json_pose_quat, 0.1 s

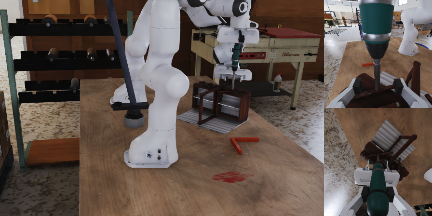R 506 -26 379, 0 0 -100, -97 26 0, 30. L 512 -8 223, -34 -93 -14, -94 34 0, 56. Camera -231 -1581 674, 22 91 -34, 98 -22 3
{"right": {"position": [0.506, -0.026, 0.379], "rotation": [0.001, 0.609, -0.793, 0.000], "gripper": 0.030}, "left": {"position": [0.512, -0.008, 0.223], "rotation": [0.537, 0.435, -0.617, 0.375], "gripper": 0.056}}

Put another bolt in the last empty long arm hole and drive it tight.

{"right": {"position": [0.506, -0.027, 0.378], "gripper": 0.000}}
